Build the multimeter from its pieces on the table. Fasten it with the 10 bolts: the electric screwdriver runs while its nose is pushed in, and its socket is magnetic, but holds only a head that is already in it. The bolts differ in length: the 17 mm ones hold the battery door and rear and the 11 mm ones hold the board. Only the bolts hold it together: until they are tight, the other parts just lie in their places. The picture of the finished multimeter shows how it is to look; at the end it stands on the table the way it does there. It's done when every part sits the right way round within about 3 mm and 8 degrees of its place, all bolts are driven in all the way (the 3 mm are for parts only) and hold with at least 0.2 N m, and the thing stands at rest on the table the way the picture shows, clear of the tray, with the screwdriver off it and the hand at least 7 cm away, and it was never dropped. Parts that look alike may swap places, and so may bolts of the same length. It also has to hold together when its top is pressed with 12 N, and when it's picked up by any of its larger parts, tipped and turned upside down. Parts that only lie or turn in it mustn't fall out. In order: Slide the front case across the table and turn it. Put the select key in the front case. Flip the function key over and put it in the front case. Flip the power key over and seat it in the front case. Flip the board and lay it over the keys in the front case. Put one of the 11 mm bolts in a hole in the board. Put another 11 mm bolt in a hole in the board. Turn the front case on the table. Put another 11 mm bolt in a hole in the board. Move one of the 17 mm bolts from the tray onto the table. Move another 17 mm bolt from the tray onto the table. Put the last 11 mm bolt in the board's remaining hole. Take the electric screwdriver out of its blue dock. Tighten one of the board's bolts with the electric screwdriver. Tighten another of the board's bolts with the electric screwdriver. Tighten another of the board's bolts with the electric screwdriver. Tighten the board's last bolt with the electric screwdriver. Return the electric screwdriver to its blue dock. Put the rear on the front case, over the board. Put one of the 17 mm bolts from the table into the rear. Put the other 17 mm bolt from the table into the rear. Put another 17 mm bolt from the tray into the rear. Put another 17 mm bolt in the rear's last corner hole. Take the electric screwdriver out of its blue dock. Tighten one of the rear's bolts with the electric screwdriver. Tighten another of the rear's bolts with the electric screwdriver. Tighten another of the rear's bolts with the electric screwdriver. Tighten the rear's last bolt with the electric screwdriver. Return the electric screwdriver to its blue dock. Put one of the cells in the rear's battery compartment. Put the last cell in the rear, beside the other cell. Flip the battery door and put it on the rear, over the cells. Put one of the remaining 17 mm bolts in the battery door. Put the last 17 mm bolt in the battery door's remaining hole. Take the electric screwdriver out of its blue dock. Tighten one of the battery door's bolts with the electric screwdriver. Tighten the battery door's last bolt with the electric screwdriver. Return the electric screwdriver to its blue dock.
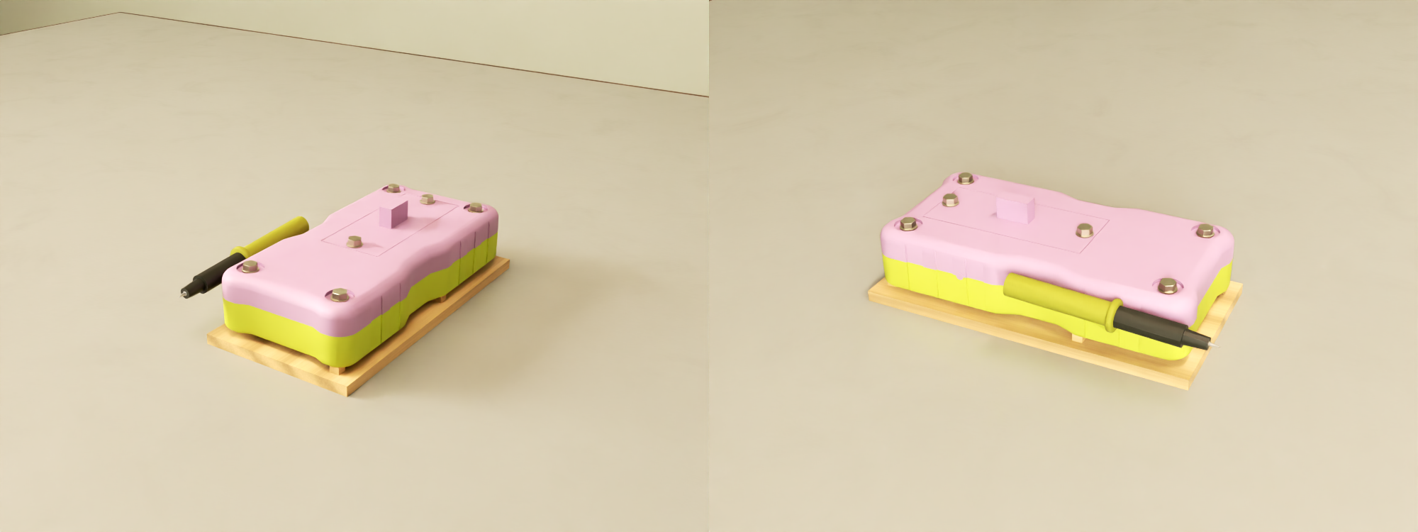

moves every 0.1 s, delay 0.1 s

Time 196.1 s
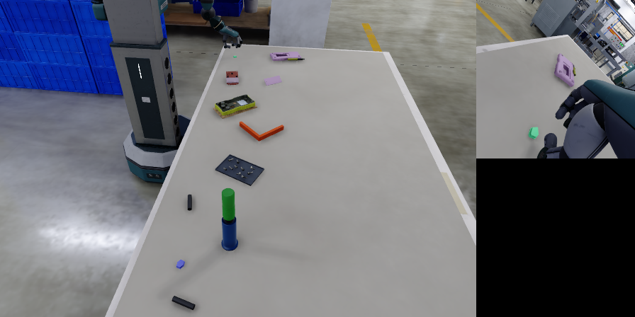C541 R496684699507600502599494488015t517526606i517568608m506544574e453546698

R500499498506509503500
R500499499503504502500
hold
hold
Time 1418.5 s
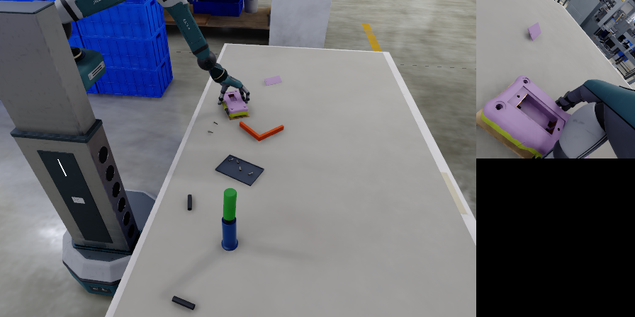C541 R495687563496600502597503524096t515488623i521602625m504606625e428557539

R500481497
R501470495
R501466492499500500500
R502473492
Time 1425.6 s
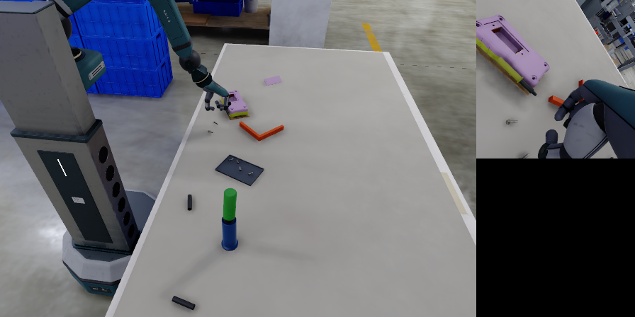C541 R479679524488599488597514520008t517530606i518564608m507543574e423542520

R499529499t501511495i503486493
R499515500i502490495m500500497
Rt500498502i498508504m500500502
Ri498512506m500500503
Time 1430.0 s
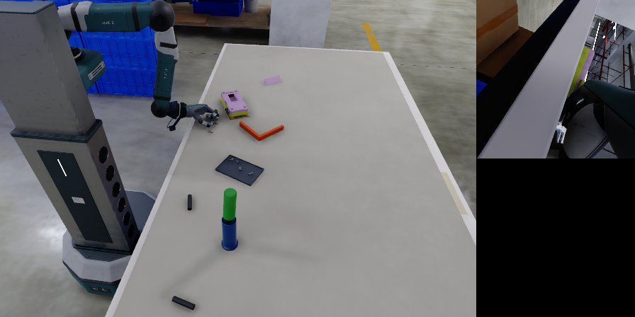C541 R478695534583536457549491587006t518532606i518563608m507543574e436587533

R499500499
hold
hold
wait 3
R500502500
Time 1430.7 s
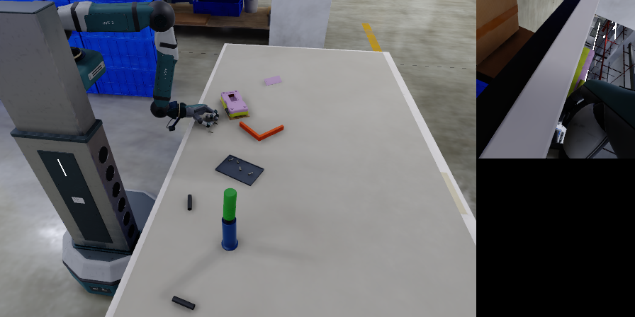C541 R478695533583536457549491587006t518532606i518563608m507543574e436588533

R500504500
R500504500
hold
Rt501499500
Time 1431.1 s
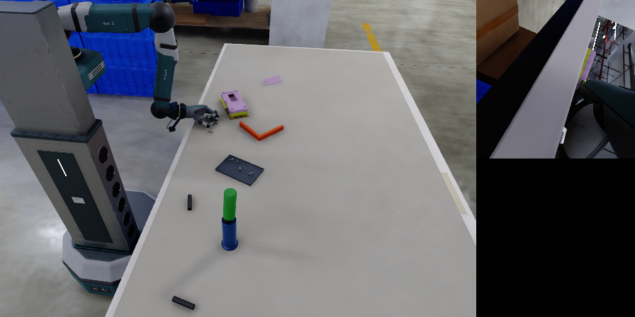C541 R478696533583536457549491587006t516532606i518563608m507543574e436589533

hold
Rt502499501
hold
Rt502504501i501495500
hold
Rt501504500i500495500
Ri500495500
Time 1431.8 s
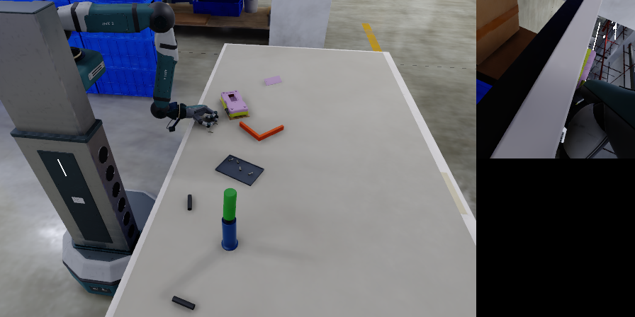C541 R478696533583536457549491587002t516534607i519559608m507543574e436589533

Ri500495500
Rt501499500i500499500
Rt502500499i501499499
Rt502502498i501497497m500500497
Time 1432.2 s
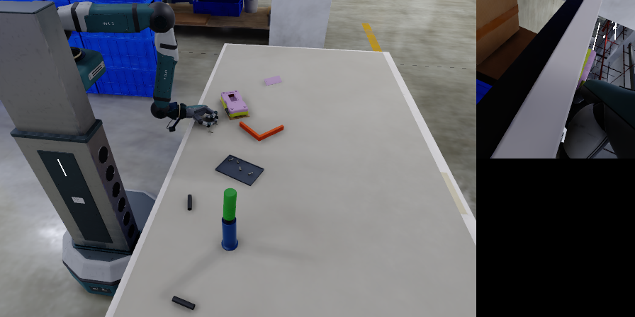C541 R478696534583536457549491587000t516535606i519556608m507543574e436589533

R499501500
Rt501504499i500496499m500500497
Rm500500497
Rm500500497
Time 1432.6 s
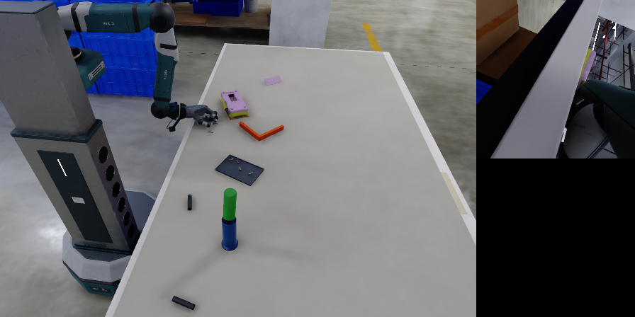C541 R478696534583536457549491587000t517536605i519554607m507543571e436589533

Ri500497499m500500497
Rt501502499m500500497
Rt501502499
Ri501497499m500501498
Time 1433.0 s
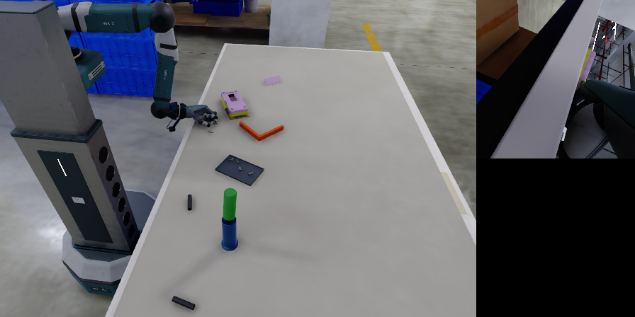C541 R478696534583536457549491587000t517538605i519553607m507543567e436589533

hold
Rt501503500
Rm500501499
Ri500496498
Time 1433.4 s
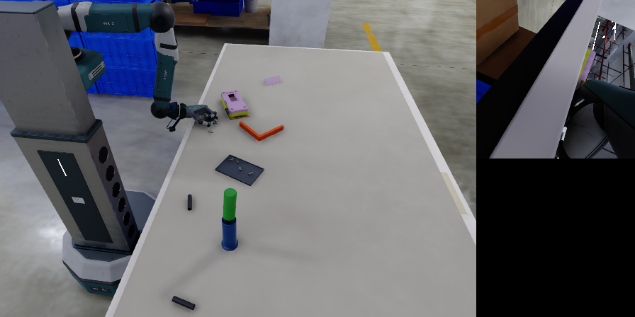C541 R478696534583536457549491587000t518538606i520553607m507544565e436588533

Rm500500499
Rt500503499
hold
hold
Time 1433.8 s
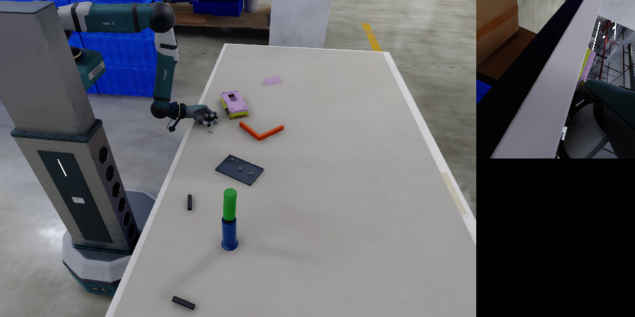C541 R478696534583536457549491587000t517538606i519553608m507545564e436589533

R500498500t501502499i501496498
R500490499i501497499
R500483499502501501500m500500501
R500483500507503505500t500502499m500500502
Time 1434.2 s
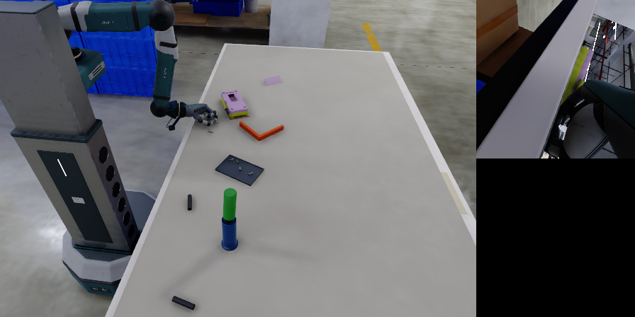C541 R478693533583536457549491587000t518538606i520552608m507545564e436587533

R500489500512504509500
R500493499514506511500
R501495499514506511500m500499501
R501496500514507511500m500499502
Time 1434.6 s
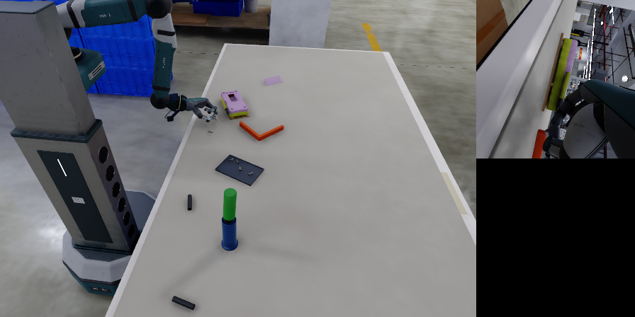C541 R477690533576550459555485582000t517538606i520552608m507545566e435577532

R501497500514507511500t500501499
R500497499514508511500i500498499
R501497499514508511500
R501497500513509511500t501502499
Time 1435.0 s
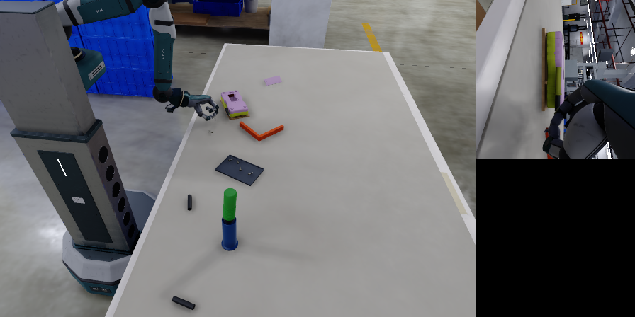C541 R477689533563569464566478572000t517538606i520552608m507544568e433568530

R501497500513509511500
R501497499513510511500
R501497498513510511500t500502499
R501497499512511510500
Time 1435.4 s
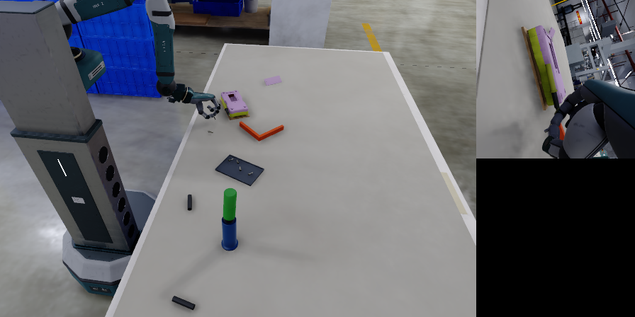C541 R477689534546584472578476558000t518538606i520552608m507544568e431561529

R501497499512511510500
R501497499512511510500
R501497499512512510500
R501498499511512510500
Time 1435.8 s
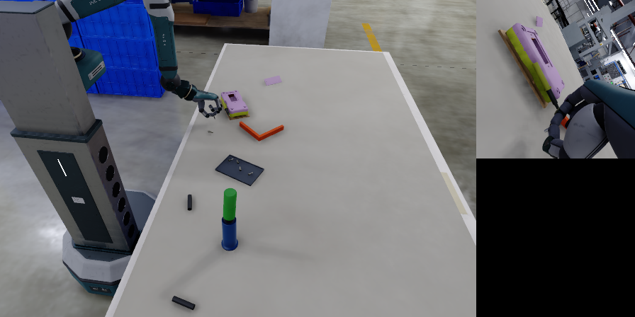C541 R476688533528595483590480538000t518538606i520552608m507544568e429555527

R501498499511512510500
R501498498511513510500
R501498498510513509500
R501498499508511508500
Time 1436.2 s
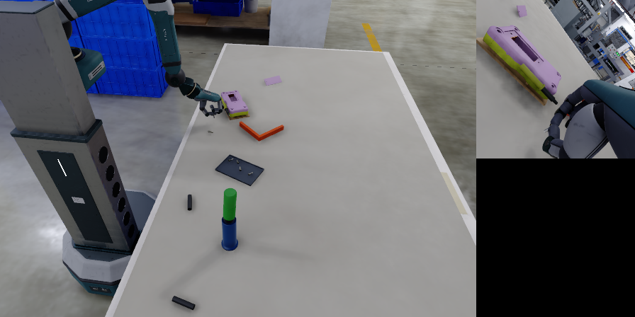C541 R476688533514599494597488521000t518538606i520552608m507544568e428551526

R501499500506508506500
hold
hold
hold
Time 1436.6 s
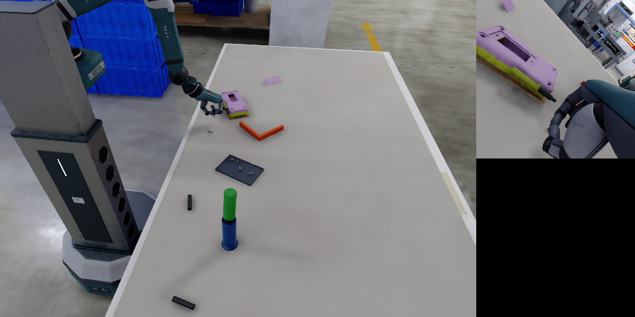C541 R476687533505600501599495509000t518538606i520552608m507544568e427550525

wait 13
R500491500m500500501
R500477500t500501500
R503467507500499500500m500500502
R507468519500496501500i500499499
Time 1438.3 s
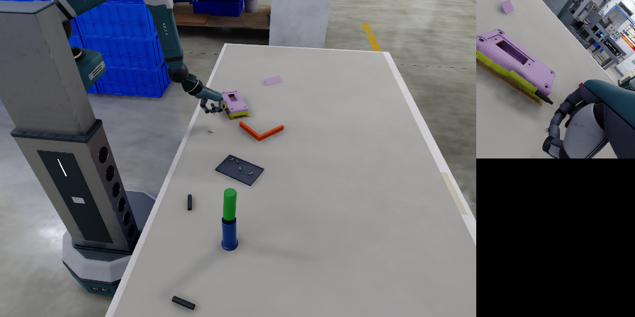C541 R476683534505600501599495509000t518538606i520552608m507544568e425546525

R514478532500493502500m500500502
R518490542500492502500
R520498546500491502500
R520500548500491502500m499500501
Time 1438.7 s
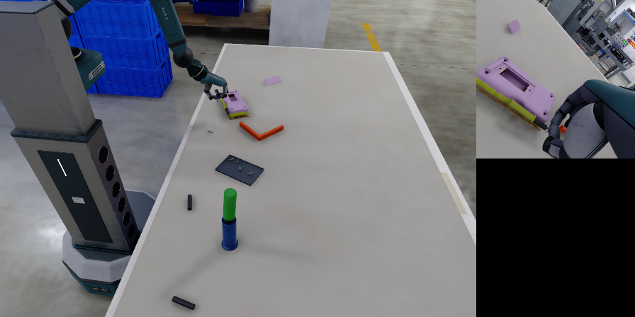C541 R480674542504600501599496515000t518538606i519552608m507543570e420540530

R519500548500492502500
R519500549500492502500
R519500548500492501500m500500501
R519500548500493501500
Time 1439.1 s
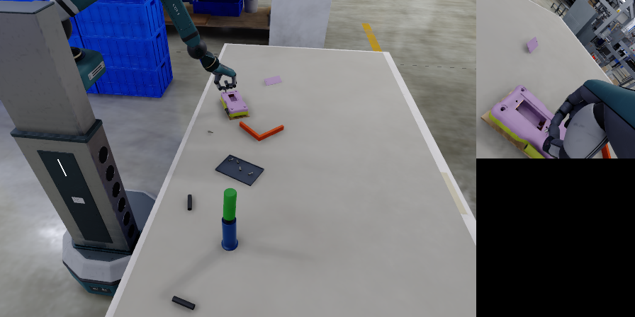C541 R490674564500600501596500528000t518538606i519552608m506543571e421545539

R514506539500494501500
R508515525i500499500
R504515511500498500500
R501508504
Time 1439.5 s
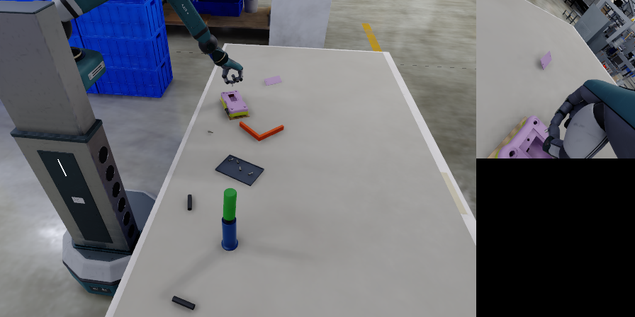C541 R496677579498600500593502536000t518538606i519552608m506543572e423552546

hold
hold
hold
hold
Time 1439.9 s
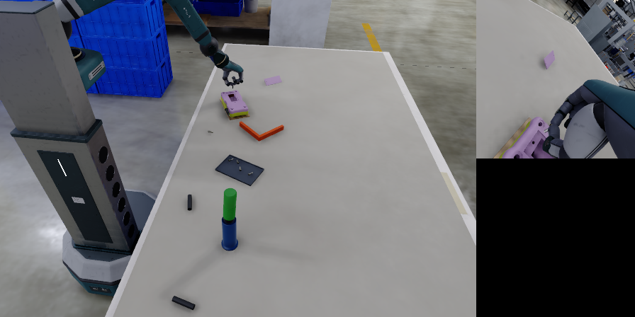C541 R496679580498600500593502537000t518538606i519552608m506543572e424554547

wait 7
R502501502
R508503506
R512505509
R509504507
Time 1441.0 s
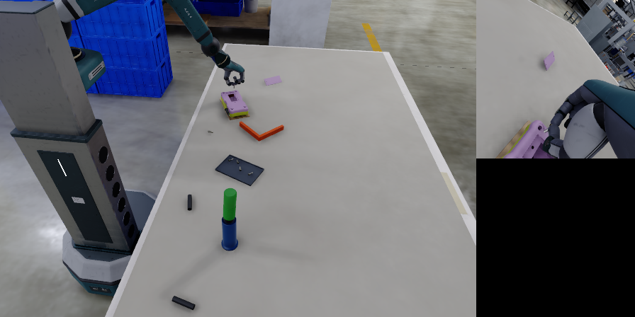C541 R498679581498600500593502537000t518538606i519552608m506543572e424555547

hold
hold
hold
hold
hold
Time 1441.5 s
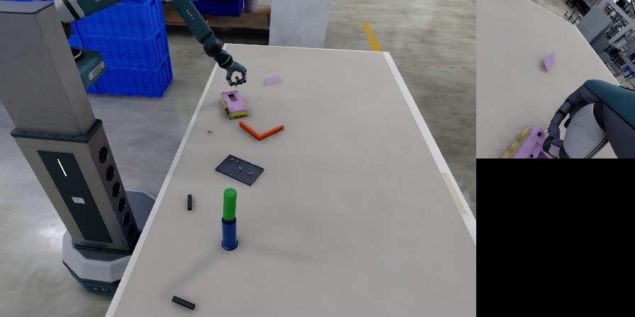C541 R500680583498600500593502537000t518538606i519552608m506543572e425558548

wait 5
R500503500
R501509500
R501510500
hold
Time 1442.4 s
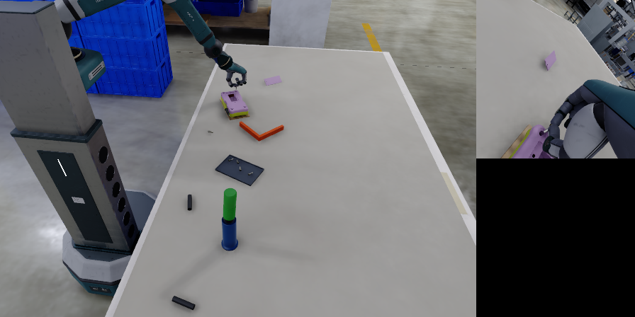C541 R500683583498600500593502537000t518538606i519552608m506543572e426559548

R499501499
hold
R500500500
hold
hold
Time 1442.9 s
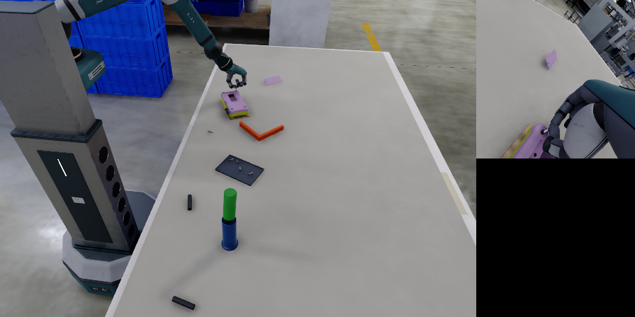C541 R500683583498600500593502537000t518538606i519552608m506543572e426560548

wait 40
R500501500
R500504500
R500506500
hold
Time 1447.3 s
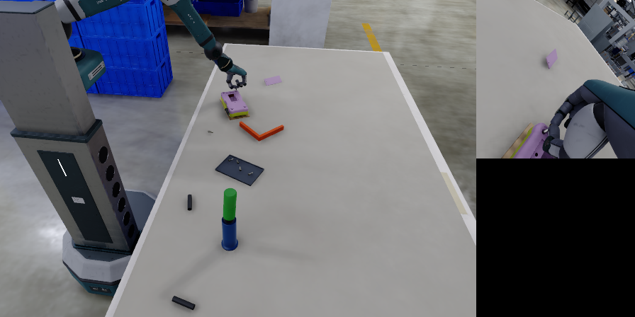C541 R500684583498600500593502537000t518538606i519552608m506543572e426561548

hold
hold
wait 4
R500501500
R500502500
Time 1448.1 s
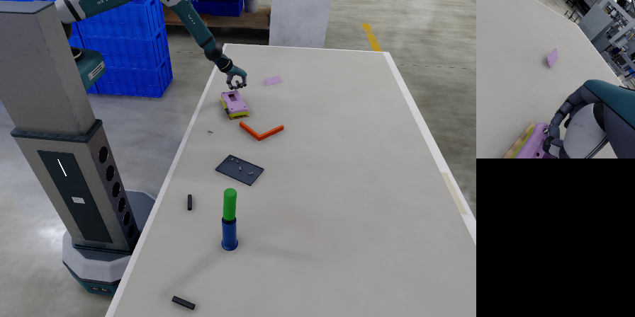C541 R500685583498600500593502537000t518538606i519552608m506543572e426562548

hold
hold
hold
hold
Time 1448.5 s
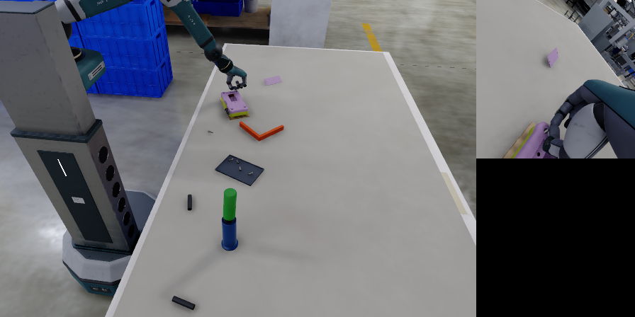C541 R500685583498600500593502537000t518538606i519552608m506543572e426562548

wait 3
Rt500499500i500501500
Rt500497500i500503500
hold
Rt501500500i499504500m500500501
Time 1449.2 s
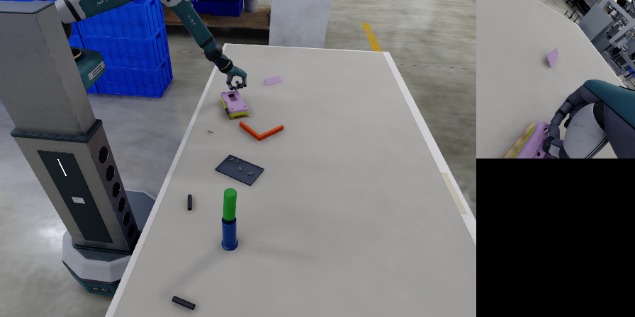C541 R500685583498600500593502537000t517538606i519552608m506543572e426562548

Rt500501500i499504500
Rt500499500i499504500m500500502
hold
Rt500498500i500503500
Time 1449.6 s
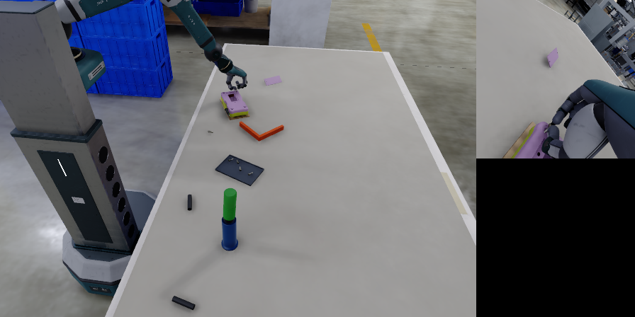C541 R500685583498600500593502537000t518536606i518557608m506543573e426562548

Ri500502500
R500494500t500499500
R500486500
R500478500500500499500
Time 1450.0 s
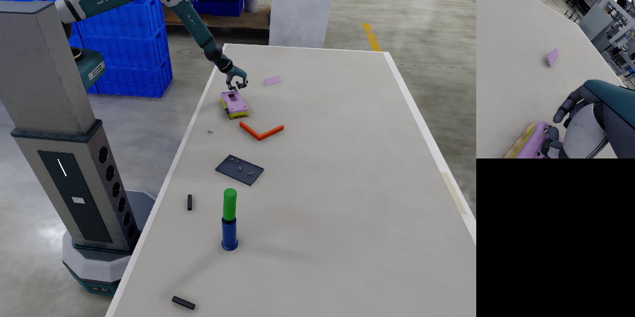C541 R500685583498600500593502537002t518535606i518560608m506543574e426561548

R499475500
R499480500500500499500
hold
R500499500500500500500
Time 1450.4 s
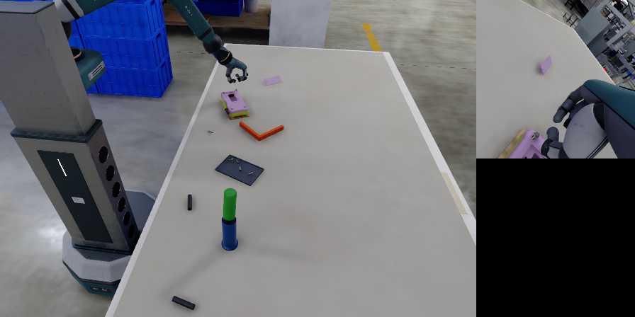C541 R500676583500600501593500537003t518534606i518560608m506543574e424554547

hold
hold
hold
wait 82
R499497499
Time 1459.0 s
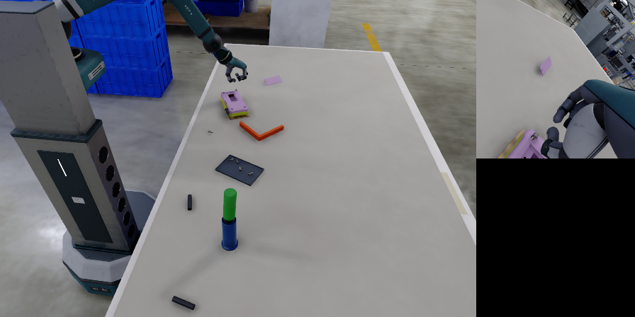C541 R500675583500600501593500537003t518534606i518560608m506543574e424554547

R497489493
R494482484499501500500t500499500
R489487469498503501500
R485495457497504502500i500501500
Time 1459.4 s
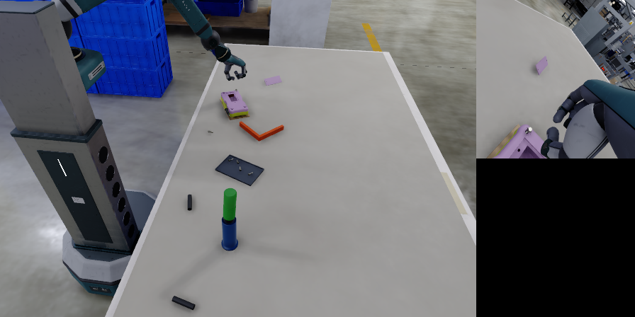C541 R498671579500600500593500536003t518534606i518560608m506543574e422550545

R483500451497504502500
R483500450497504502500t500499500
R483500450497505502500
R483501449497505502500t500499500
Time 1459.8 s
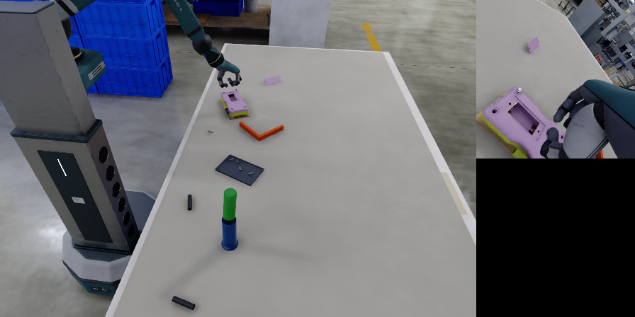C541 R492670561498600497595503531004t518533606i518561608m506543574e420543537

R484501449497505502500i500501500
R484501449497506503500t500499500
R484500449497506503500
R483500449497507503500t500499500
